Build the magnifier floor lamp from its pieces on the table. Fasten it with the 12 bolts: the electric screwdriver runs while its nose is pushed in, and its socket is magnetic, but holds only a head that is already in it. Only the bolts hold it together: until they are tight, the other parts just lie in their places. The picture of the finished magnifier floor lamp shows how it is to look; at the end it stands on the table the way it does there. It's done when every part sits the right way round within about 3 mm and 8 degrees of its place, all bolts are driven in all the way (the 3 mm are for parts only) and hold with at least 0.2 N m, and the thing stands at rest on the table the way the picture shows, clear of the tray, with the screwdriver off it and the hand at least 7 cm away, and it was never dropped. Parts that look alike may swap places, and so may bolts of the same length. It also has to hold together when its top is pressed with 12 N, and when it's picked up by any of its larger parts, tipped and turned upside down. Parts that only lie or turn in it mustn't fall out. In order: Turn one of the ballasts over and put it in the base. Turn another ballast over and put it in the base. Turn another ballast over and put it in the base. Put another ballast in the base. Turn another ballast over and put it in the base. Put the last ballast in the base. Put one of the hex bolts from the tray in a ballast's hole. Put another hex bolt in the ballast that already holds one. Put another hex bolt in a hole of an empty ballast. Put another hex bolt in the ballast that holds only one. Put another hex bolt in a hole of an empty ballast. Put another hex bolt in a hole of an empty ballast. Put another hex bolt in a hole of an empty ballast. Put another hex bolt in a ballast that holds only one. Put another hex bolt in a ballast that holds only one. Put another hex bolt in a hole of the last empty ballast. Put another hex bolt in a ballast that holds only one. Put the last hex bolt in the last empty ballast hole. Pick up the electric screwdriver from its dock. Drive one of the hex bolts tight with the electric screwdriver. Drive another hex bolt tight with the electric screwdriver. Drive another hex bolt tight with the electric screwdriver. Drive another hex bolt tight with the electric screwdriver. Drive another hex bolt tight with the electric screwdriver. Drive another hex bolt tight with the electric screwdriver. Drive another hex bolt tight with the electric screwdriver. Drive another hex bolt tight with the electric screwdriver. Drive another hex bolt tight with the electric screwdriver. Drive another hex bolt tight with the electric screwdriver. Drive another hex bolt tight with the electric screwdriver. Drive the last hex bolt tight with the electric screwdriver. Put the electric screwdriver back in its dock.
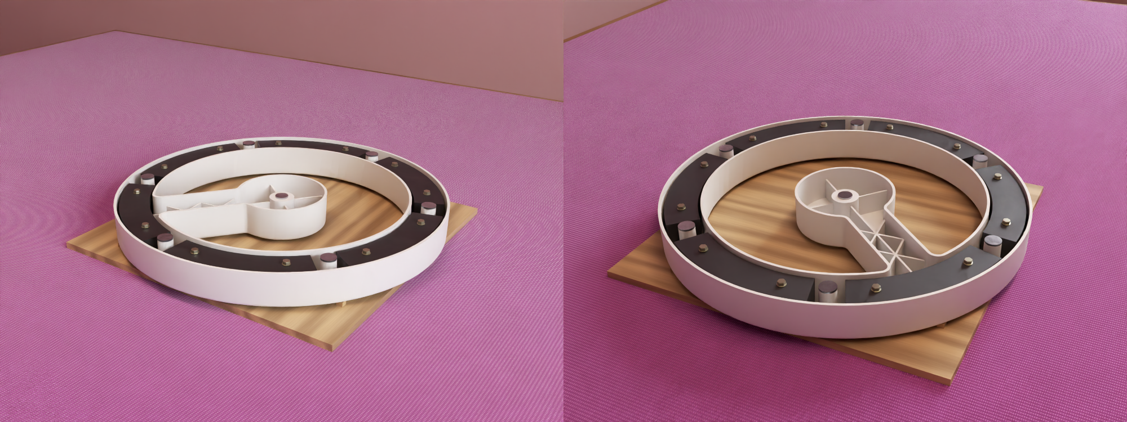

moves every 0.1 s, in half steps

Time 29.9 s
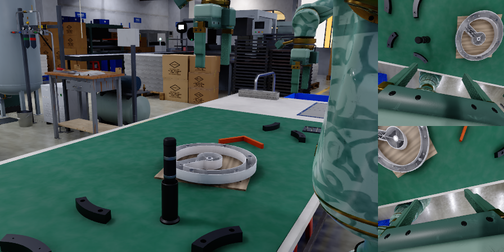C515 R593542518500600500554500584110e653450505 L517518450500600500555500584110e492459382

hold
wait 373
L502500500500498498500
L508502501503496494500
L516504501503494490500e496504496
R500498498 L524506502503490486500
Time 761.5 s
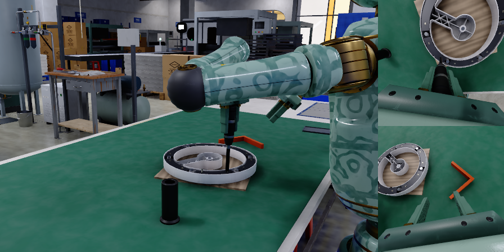C515 R582577563436577503505500600060e684557573 L533567484499600500575501566029e504527420

L500506498
hold
hold
hold
hold
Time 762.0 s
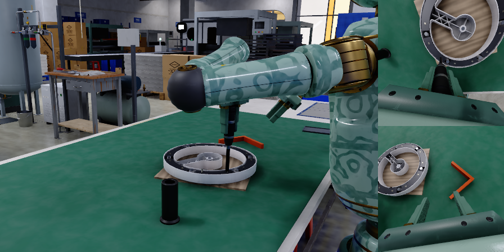C515 R582577563436577503505500600060e684557573 L533567484500600500575500566029e504528419

L500506500
hold
hold
L500506498
hold
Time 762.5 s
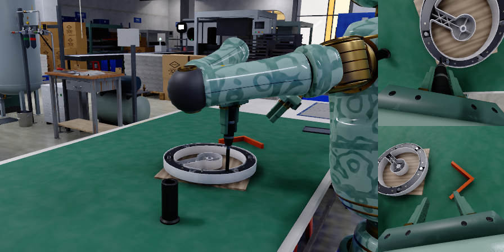C515 R582577563436577503505500600060e684557573 L533568484500600500575500566029e504528419

hold
hold
L500506500
hold
hold
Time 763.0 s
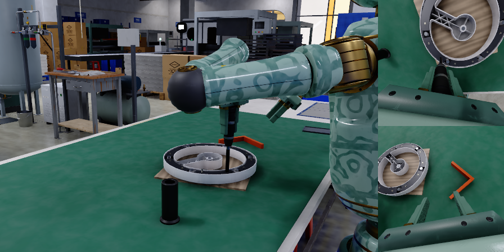C515 R582577563436577503505500600060e684557573 L533568484500600500575500566029e504528419

hold
hold
L500506498
hold
L500506500
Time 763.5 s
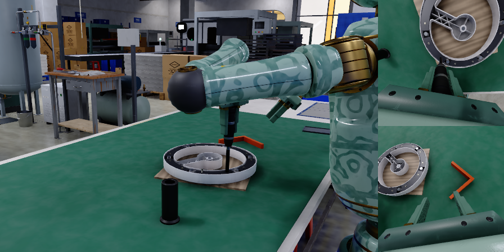C515 R582577563436577503505500600060e684557573 L533568484500600501575500566029e504528419

hold
hold
L500504498
hold
hold
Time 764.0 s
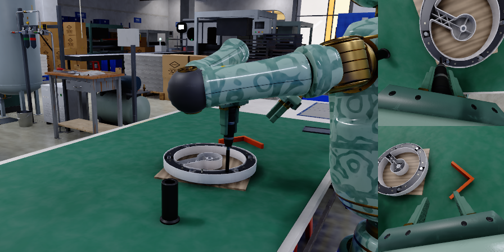C515 R582577563436577503505500600060e684557573 L533568484500600501575500566029e504528419

hold
hold
L500506500
hold
hold
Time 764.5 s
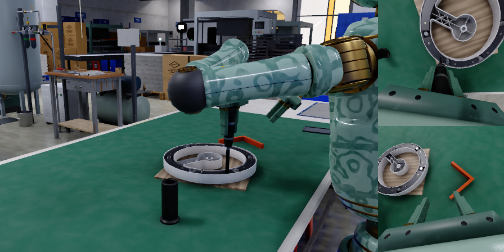C515 R582577563436577503505500600060e684557573 L533569484500600500574500567029e504528419

L502506500
L502506498500500500500
hold
L500506500
hold
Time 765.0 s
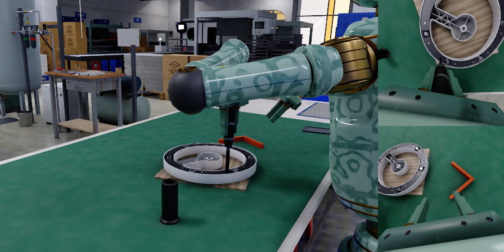C515 R582577563436577503505500600060e684557573 L533569484500600500575500567029e504528419

L500506498
L500506498
hold
L502508500
hold
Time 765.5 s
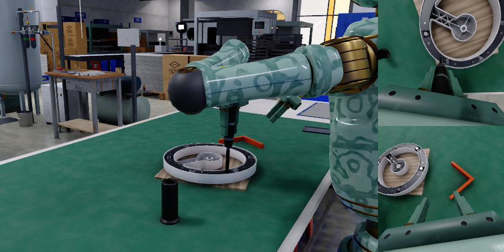C515 R582577563436577503505500600060e684557573 L533569484499600500575500567029e504529419

hold
L500498498
hold
hold
hold
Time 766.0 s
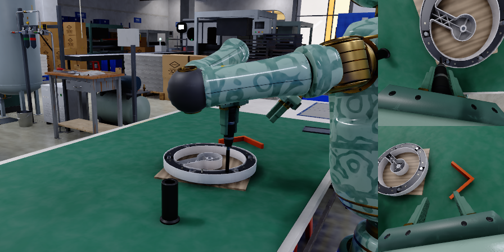C515 R582577563436577503505500600060e684557573 L533568484500600501575500567029e504528419

hold
L500504500
hold
hold
L500500498
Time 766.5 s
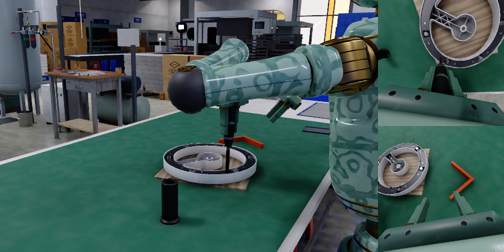C515 R582577563436577503505500600060e684557573 L533568484500600500575500567029e504528419

L500492498
L500478498
L498456498
L482454500
L450470502
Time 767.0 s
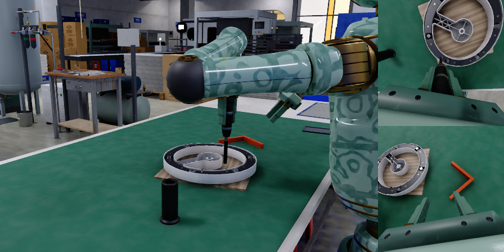C515 R582577563436577503505500600060e684557573 L529560484500600500575500566029e503523419

L428486502
L428496500
L442500497
L462500499
L480500500
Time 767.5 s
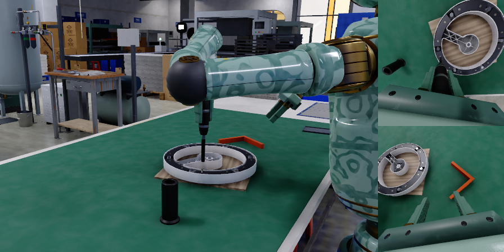C515 R582577563436577503505500600060e684557573 L514560484500600500575500567029e504523414

hold
hold
hold
hold
hold
hold
hold
hold
hold
hold
L500498498
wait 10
L502500500
L504508498
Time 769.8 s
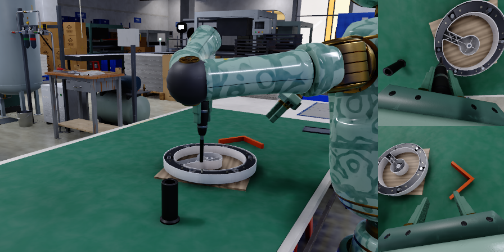C515 R582577563436577503505500600060e684557573 L513560484500600500575500567029e504523414

L504518496
L504522496e502520498
L504520498
L502512498
L500506498
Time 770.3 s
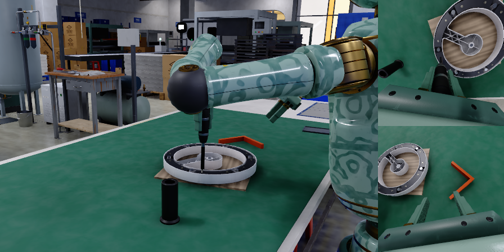C515 R582577563436577503505500600060e684557574 L514566483500600500575500567029e504527413

hold
L500506500
hold
L502506498
hold
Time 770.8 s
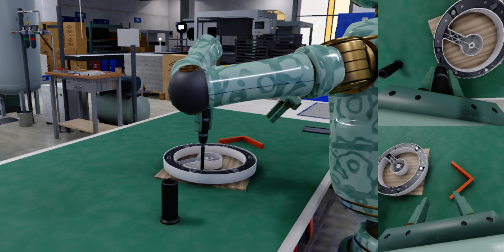C515 R582577563436577503505500600060e684557574 L514566483500600500575500566029e505528413

hold
hold
L500506500
hold
hold
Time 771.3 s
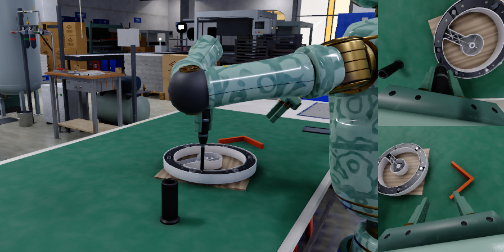C515 R582577563436577503505500600060e684557574 L514566483499600500575500566029e505528413

hold
hold
hold
hold
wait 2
L500506498
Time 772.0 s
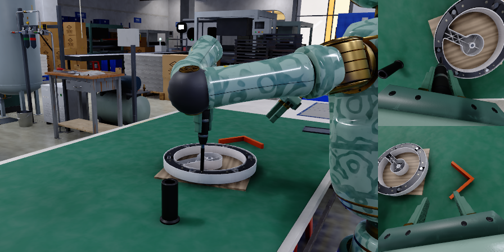C515 R582577563436577503505500600060e684557574 L514567483499600500575501566029e505528413

hold
L500506498
hold
hold
L500506498
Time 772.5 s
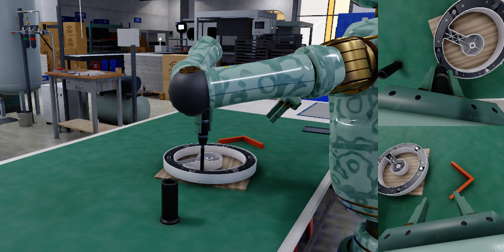C515 R582577563436577503505500600060e684557574 L514567483500600500575500567029e505528413

hold
hold
hold
L500506500
hold
